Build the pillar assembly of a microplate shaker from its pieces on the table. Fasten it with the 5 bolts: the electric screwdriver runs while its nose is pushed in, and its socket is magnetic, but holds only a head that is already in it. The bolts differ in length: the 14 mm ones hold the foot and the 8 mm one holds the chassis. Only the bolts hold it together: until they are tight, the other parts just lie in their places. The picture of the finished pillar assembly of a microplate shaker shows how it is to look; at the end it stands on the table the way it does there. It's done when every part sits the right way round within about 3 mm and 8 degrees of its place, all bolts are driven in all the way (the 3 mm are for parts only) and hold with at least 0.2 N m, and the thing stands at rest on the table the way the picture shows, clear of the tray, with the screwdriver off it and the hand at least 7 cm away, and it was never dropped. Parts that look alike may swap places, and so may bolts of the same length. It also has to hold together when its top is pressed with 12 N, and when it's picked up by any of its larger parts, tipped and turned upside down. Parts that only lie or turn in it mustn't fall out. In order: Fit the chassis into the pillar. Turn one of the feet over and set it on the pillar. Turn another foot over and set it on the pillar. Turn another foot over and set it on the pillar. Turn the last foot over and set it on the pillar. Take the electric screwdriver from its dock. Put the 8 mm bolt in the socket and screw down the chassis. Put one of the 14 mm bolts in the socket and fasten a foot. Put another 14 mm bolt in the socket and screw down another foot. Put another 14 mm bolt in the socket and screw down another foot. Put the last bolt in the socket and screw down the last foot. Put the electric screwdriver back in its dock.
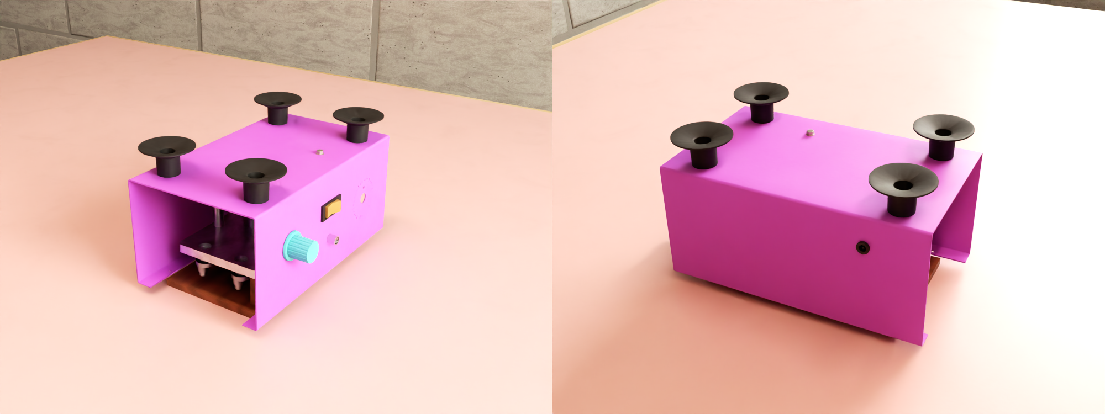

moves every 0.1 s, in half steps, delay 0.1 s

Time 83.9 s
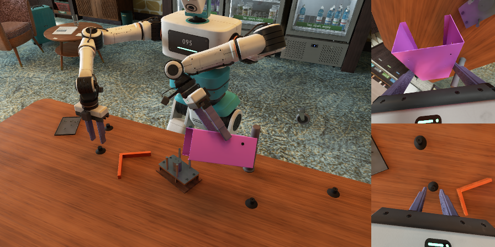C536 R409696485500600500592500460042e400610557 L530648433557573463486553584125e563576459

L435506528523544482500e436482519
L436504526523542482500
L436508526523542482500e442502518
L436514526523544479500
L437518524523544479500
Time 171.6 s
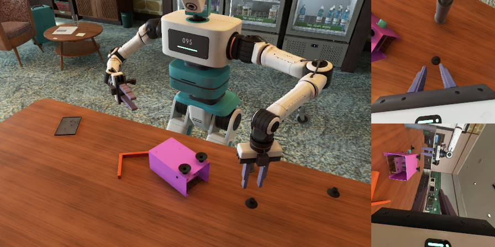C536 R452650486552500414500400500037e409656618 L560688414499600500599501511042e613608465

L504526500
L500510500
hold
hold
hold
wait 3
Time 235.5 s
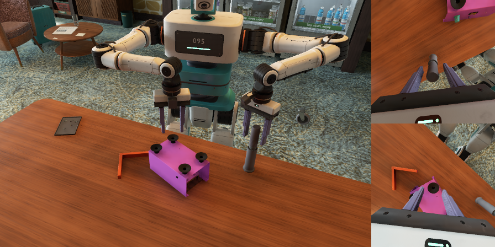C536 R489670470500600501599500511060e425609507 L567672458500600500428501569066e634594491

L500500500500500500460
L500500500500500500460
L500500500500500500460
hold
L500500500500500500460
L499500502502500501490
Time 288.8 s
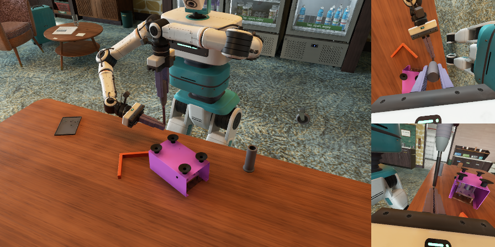C536 R479691503592523469468500405002e401648593 L479649503500600500547500588032e541579461

L499504497
L499502497
R500498500 L501500498
L504500500
hold
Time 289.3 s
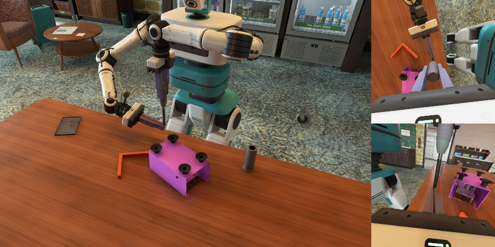C536 R479691503592523469468500405002e401648593 L479650503499600500547500588032e541580460

L501500506
L499500506
L497500505
L496500502
L496500500
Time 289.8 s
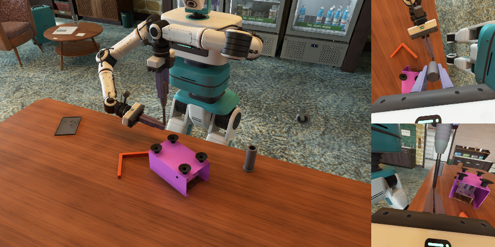C536 R479691503592523469468500405002e401648593 L479650504500600499547501588032e541580461

L497500498
L499500497
L501500498
L503500502
hold
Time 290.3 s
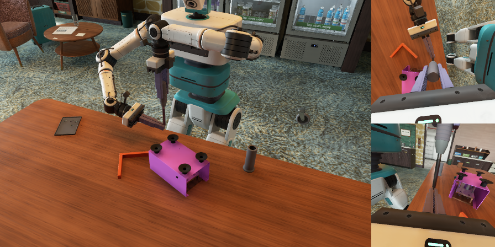C536 R479691503592523469468500405002e401648593 L479650503500600500547500588032e541580461

L501500503500502500500
hold
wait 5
R500500500501500498500
L500500500502478501500e505490503
Re495494497 L501500498502432501500
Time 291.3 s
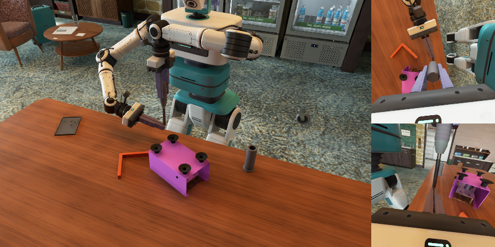C536 R479691503592523469468500405002e401648593 L479650504500600499548501588032e541580461

R500498500 L501500498500398500500
L500498500500386500500
L502500501500384500500
L500500500500384500500e504466517
L500498500500384500500
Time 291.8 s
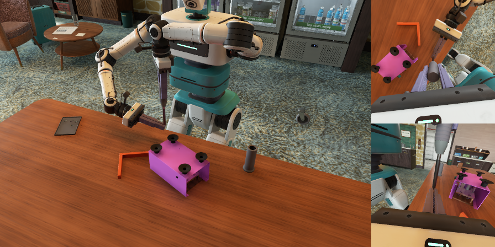C536 R479690503592523469468500405002e401647592 L479650503500600500463500593032e542573463

L499498502500384500500
L499498502500408500500
L500498500500454500500
hold
L500498500502498501500
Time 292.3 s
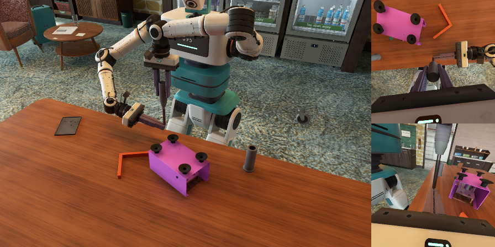C536 R479690503592523469468500405002e401647592 L479650503500600499406500533032e543566467

hold
hold
hold
hold
hold
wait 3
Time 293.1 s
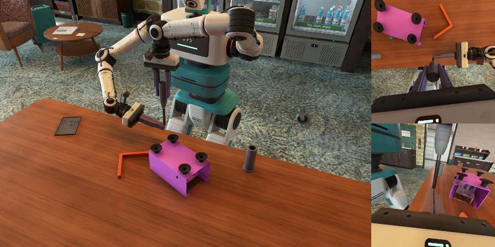C536 R479691503592523469468500405002e401647592 L479650503500600500405500532032e543566467

hold
hold
hold
hold
hold
hold
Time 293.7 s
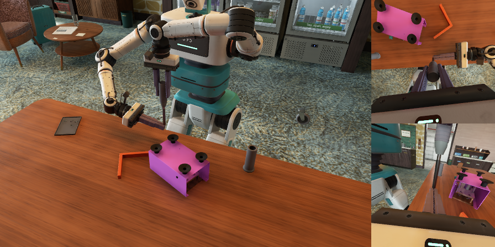C536 R479691503592523469468500405002e401647592 L479650503500600500405500532032e543566467

hold
hold
hold
R500500500500500500514
R500500500500500500512
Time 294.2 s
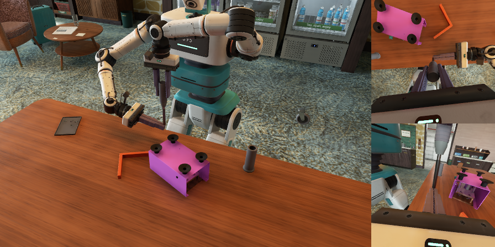C536 R479691503592523469468500405002e401647592 L479650503500600500405500532032e543566467

hold
hold
hold
R494500501
R488498504
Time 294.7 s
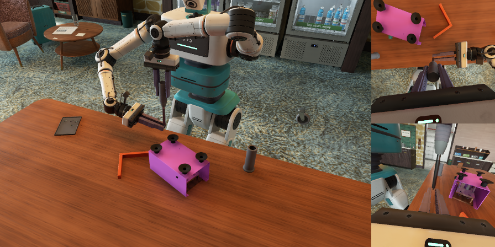C536 R479691503592523469468500405014e401647592 L479650503499600500405499532032e543566467

R472496511503500502500 L501490498
R459494517508502503500 L502478497
R443492519518506504500 L505460484
R426492520532510509500 L511446471
R414498524545514512500 L520446449
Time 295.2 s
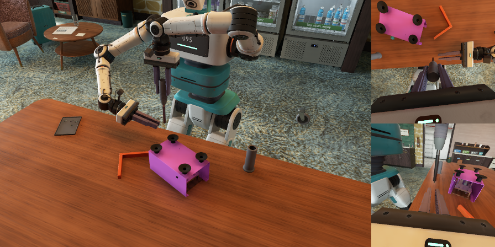C536 R470689506591527469466507406014e398643596 L479646502499600500405499532032e545565467

R405502528551518513500 L527452430e554494489
R403504531554520515500 L530460418
R403502531553522517500 L534468412
R403502531551526516500 L534476408498500499500
R402502528549530516500 L533484405
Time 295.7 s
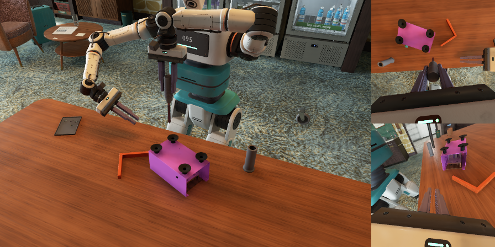C536 R444689514580553472448541425014e393628603 L487634483499600501405499532032e560565463

R401500530548532518500 L532500411
R402500533548534518500 L531516420
R399500533545536519500 L524532442
R398502535541538521500e496470510 L518542464
R399504536538540522500 L508536484e508512495
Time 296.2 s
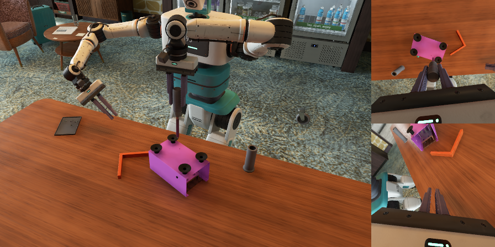C536 R417690522562576479422555468014e391619607 L495636461500600500405499532032e571572459

R403504534537544521500 L503522495
R403504534534544521500 L500510500
R401504534533544523500
R399502533529546525500
R399502533526548526500
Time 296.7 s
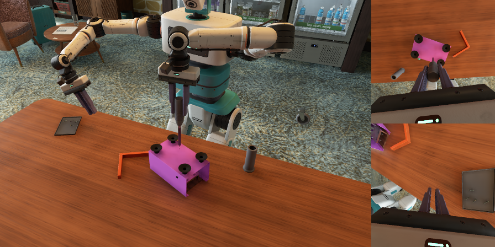C536 R390691531538592487410540520014e391613609 L496642458500600500405500532032e572574458

R398508535523550527500
R396514534521550527500
R405520530518546528500
R417526526515540526500
R443524519510530518500
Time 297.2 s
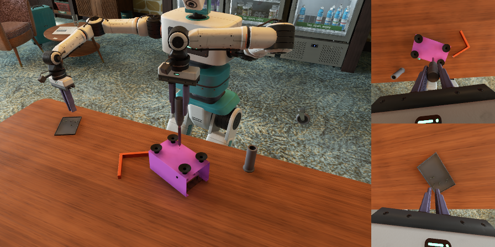C536 R362694540510599496424510565014e391612608 L496642458500600500405500532032e572574458

R468520510504518512500
R486512503
R497504501501502503500
hold
hold
